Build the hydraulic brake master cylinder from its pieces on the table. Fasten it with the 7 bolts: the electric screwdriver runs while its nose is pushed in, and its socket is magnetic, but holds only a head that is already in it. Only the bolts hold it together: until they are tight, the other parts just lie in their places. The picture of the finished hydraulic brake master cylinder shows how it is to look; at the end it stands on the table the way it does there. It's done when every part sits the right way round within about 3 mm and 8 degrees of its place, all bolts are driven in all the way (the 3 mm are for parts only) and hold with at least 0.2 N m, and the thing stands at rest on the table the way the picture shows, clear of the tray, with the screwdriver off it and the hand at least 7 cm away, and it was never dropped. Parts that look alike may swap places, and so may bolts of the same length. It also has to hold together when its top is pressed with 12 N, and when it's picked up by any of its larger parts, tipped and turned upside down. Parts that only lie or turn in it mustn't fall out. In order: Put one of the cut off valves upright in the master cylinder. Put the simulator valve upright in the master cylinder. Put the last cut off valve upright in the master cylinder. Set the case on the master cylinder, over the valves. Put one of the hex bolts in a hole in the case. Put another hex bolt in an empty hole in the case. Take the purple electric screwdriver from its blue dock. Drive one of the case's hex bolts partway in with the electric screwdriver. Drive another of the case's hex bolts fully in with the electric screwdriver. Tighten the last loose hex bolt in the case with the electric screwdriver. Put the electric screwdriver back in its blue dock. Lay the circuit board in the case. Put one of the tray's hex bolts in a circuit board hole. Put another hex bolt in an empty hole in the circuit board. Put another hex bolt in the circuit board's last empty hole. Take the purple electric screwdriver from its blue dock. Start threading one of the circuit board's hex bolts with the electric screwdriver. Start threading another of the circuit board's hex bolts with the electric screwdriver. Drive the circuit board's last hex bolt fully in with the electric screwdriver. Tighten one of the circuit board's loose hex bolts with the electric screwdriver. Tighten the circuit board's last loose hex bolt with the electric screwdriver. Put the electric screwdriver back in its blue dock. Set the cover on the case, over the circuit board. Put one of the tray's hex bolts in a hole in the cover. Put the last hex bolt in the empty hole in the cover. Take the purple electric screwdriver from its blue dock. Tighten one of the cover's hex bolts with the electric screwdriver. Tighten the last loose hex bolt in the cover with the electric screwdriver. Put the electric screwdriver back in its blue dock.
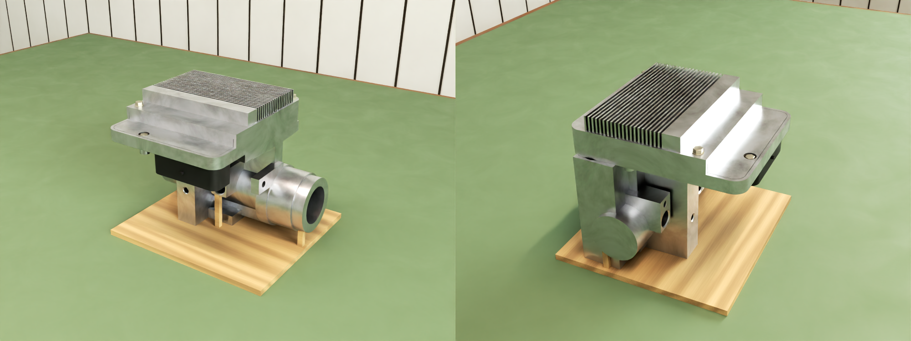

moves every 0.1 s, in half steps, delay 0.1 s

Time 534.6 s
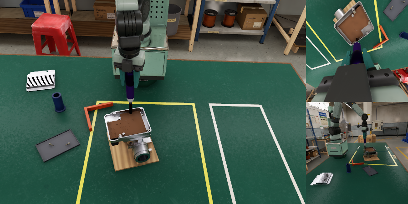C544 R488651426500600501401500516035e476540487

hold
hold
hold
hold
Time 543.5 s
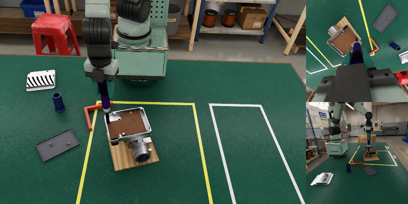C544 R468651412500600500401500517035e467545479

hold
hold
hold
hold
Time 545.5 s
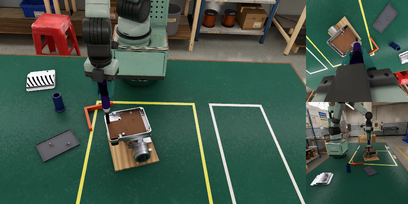C544 R468650412500600500401500517035e467545479

R508470492
R518466479
R536478461
R550488443e506524459
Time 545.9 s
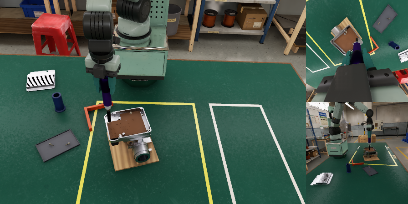C544 R470645409500600501401500517035e468544479

R550500443
R538508455500500500500
R522516474
R507518488
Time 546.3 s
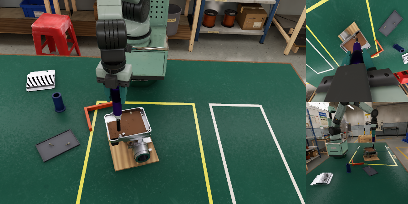C544 R480646398500600501401500517035e470549471

hold
R500502500
hold
hold
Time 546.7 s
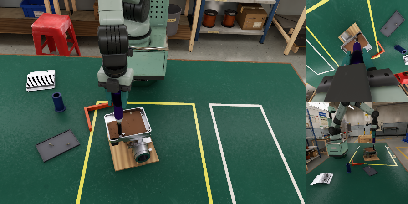C544 R480648398500600501401500517035e470551469

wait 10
R499498497
R500498496
R500500496
R501504498
R500506500
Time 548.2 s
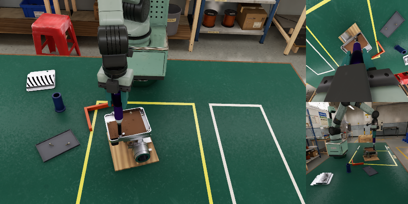C544 R480648397500600501401500517035e470551468

R500506500
R500508500
hold
R499508502
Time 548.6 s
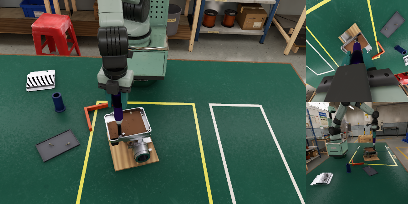C544 R480649397500600501401500517035e470552468

R499510502
R499510502
R500510500
hold
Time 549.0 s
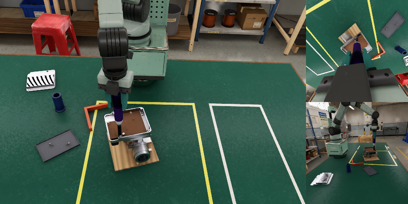C544 R480650397500600501401500517035e470552467

hold
R499508502
hold
hold
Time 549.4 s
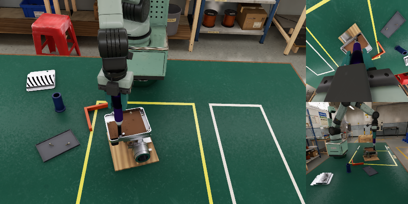C544 R480650397500600501401500517035e470552467

hold
R501508503
hold
hold
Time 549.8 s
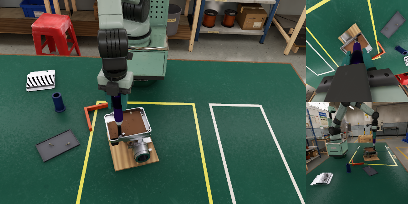C544 R480650397500600501401500517035e470552467

R500508500
hold
hold
hold
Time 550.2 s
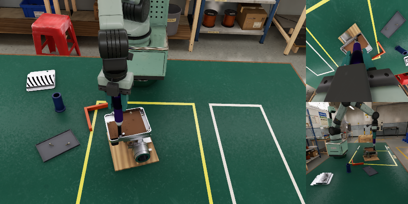C544 R480650397500600501401500517035e470552467

hold
hold
hold
hold
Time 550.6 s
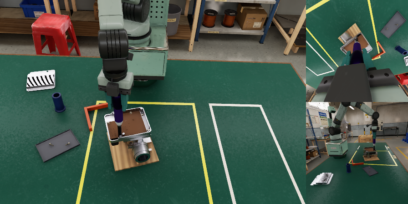C544 R480651397500600501401500517035e470552467

hold
R499506502
hold
hold
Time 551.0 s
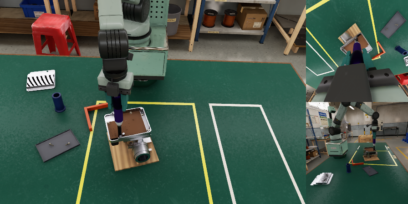C544 R480651397500600501401500517035e470552467

hold
hold
hold
hold
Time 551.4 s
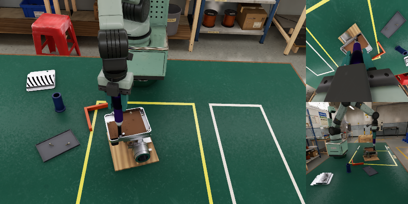C544 R480651397500600501401500517035e470552467

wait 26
R500500500
R500484500
R499468502
R497454503
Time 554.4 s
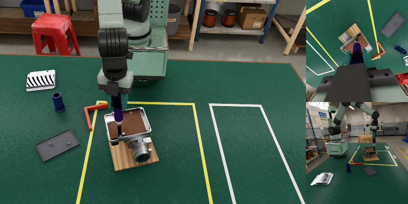C544 R480649397500600501401500517035e470552467

R486454513500502500500
R462462534500510500500
R439472552500520500500
R422478565500526500500
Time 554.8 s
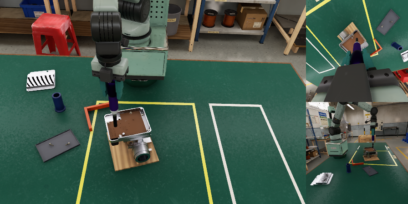C544 R474640402500600501402500522035e470547474

R416486569502530501500
R415492566502532501500
R416494564500532500500
R415496566500532500500
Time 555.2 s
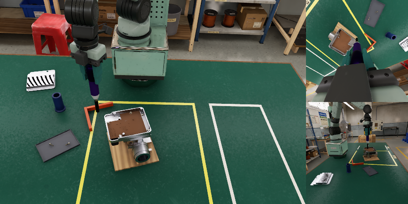C544 R456638416501600501410500543035e468541486

R416498569500532500500
R421502569500530500500
R418504570502530501500
R416508569502530501500
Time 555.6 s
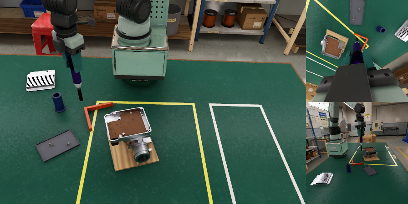C544 R438638431501600500423501563035e466538495

R414510570500530500500
R420514566500528500500
R420520566502526501500e468504515
R423528563502522501500
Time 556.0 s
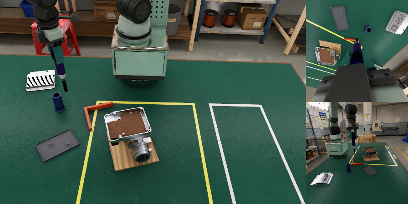C544 R420641446501600500438500579035e463538499

R428538556500516500500
R443548543500510500500
R460552527
R482546512
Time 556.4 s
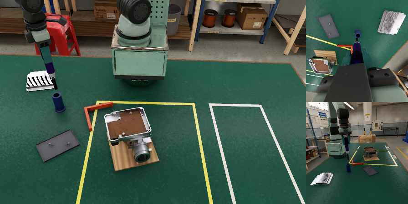C544 R406650457501600501447500585035e454541500

R495534502
hold
hold
R500498500
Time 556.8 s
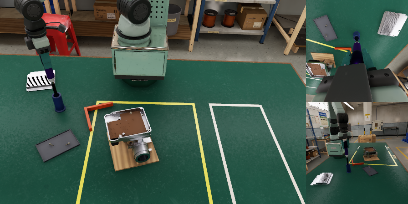C544 R405657457501600501447500585035e449543497

hold
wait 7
R500502500
R503512499
R503528497
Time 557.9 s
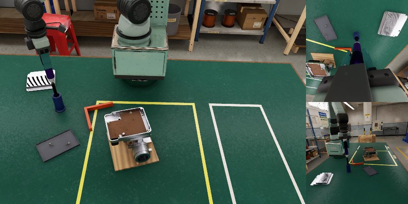C544 R405657457501600501447500585035e449543497

R503546499
R502558501
R500562500
R498558499
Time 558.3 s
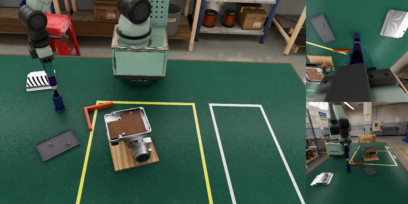C544 R405668457501600501447500585035e445547493

R499544502
R499530502
R500520500
R500514500
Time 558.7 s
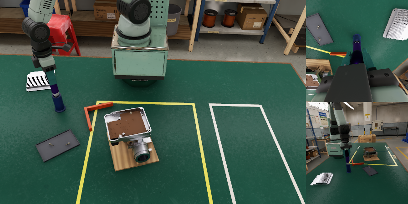C544 R405677457501600501447500585035e439552489

R500506500
hold
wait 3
R500500500500500500517
hold
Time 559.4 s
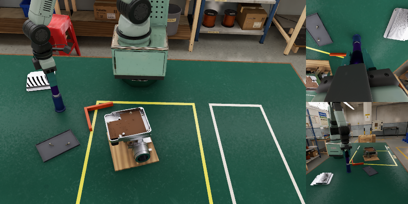C544 R405679457501600501447500585035e438553488

hold
hold
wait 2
R500498500
R500482500
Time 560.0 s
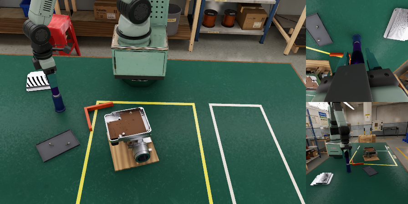C544 R405679457501600501447500585052e438553488

R497458501
R497436501
R499422502
R499430502
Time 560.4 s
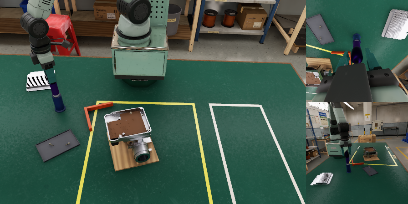C544 R405671458501600501447500585052e443549492

R500450500
R500474500
R500490500
hold
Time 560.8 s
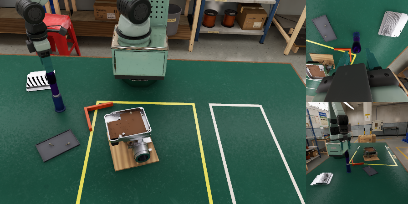C544 R405659458501600501447500585052e448544496

hold
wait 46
R495492507500502500500
R486476518500504500500
R469478537502510501514
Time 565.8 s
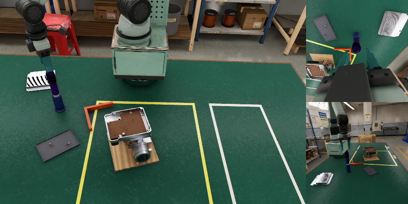C544 R404659458501600501447500585052e449544496

R448500561506518502500
R439522576506522502529
R438538580506524502500e455520514
R440550575506522502514
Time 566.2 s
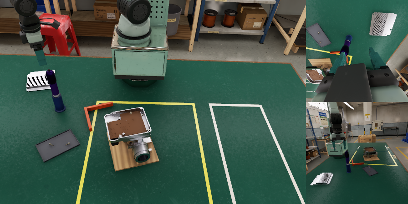C544 R394658470500600503458497591080e446544499

R440560575506518502500
R443566567503514503500
R447574564503512503500
R455584559503510503500
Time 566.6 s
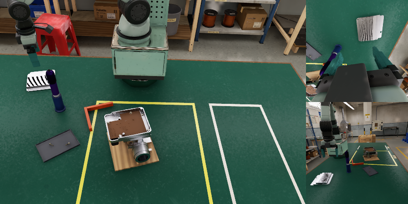C544 R382670486499600507471494595094e433551501

R460590553
R470596544
R479604534500502500500
R488596523
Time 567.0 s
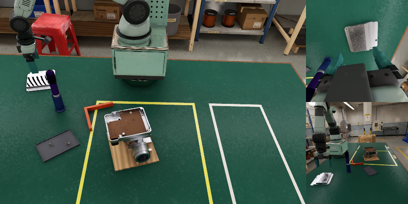C544 R373690498499600508475492597094e419564502

R493582517
R496562509
R498544506
R499526502
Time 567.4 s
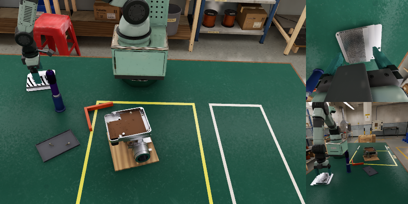C544 R371708501499600508476492597094e409577502

R500510500
hold
hold
R500500500
hold
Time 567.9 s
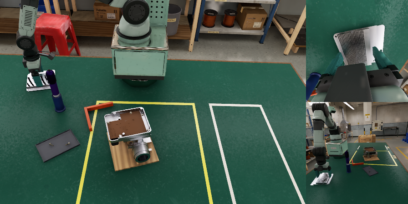C544 R371711502499600508476492597094e408580502

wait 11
R500504500
R499512502
R499518502
R499518502
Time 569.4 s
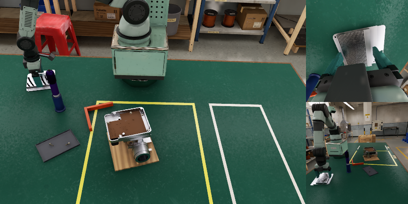C544 R371713502499600508476492597094e407581502

R499512502
R501506503
R502502501
R500500500500500500476
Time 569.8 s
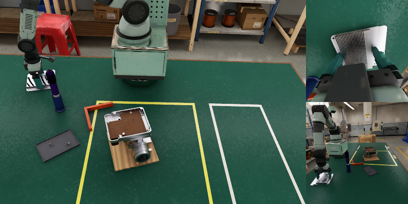C544 R371715502499600508476492597094e406583502

R500500500
hold
hold
hold
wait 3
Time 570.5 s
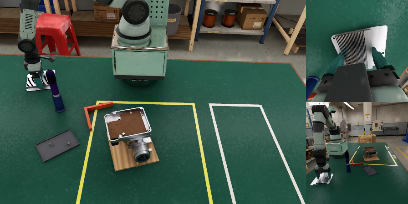C544 R371715502499600508476492597085e406583502

hold
hold
hold
hold
hold
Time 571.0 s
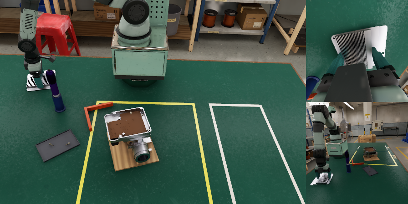C544 R371715502499600508476492597085e406583502

hold
hold
hold
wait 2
R500500500
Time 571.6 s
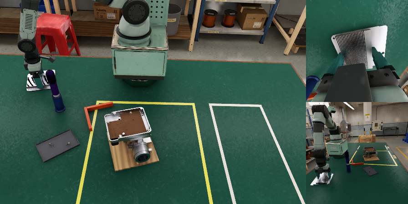C544 R371715502499600508476492597085e406583502

hold
hold
hold
hold
hold
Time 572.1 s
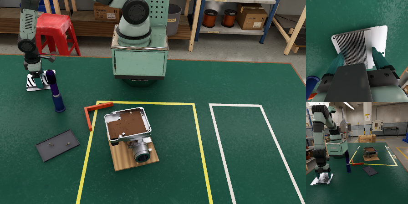C544 R371715502499600508476492597085e406583502

R500498500
R498486499
R498470499
R498444499
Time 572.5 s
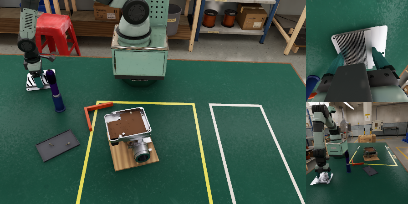C544 R371714502499600508476492597085e407583502

R501424498
R506404496
R513396490500498500500
R518392484500494500500e560424512
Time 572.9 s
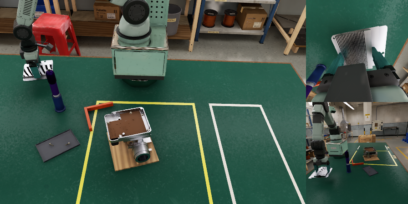C544 R372696501498600508476492597085e413571503

R523394477500492500500
R534400471501488498500
R543404464501484498500
R548410459501480498500
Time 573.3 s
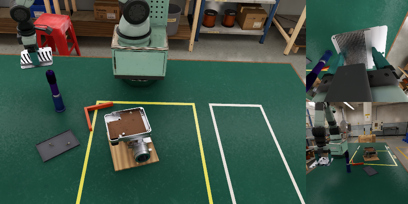C544 R378674496498600508468492595085e427555505

R549414456499476497500
R556416450499474497500
R561422448499472497500
R567430444499468497500
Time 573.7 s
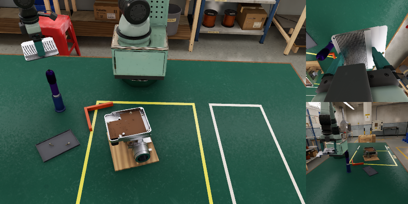C544 R390656486498600507452493587085e444544506

R571436439499466497500
R574442438500466496500
R577450437500464496500
R577460437499464497500
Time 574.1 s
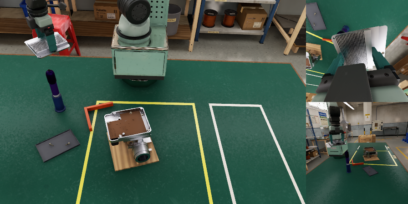C544 R405643473499600507431495573085e458537508

R582462435497462497500
R581468437497462497500
R585470434499460497500
R587476433499462497500
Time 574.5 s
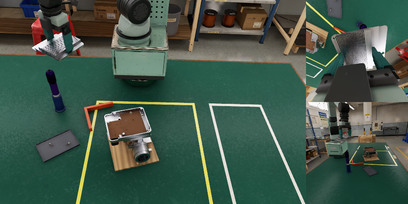C544 R423636460499600505413497550085e468534509

R587484433499462497500
R586490430497462497500
R587496433497462497500
R590504436498462499500
